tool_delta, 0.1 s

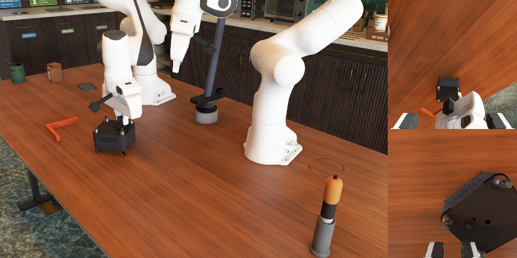R -235 475 1070, 0 100 0, -64 0 77, 20. L -46 284 1070, -18 98 1, -8 0 -100, 80. Camera 1368, 1 43 90, 100 -1 0

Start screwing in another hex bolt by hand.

R480517497500500451500 L500500500500500500500
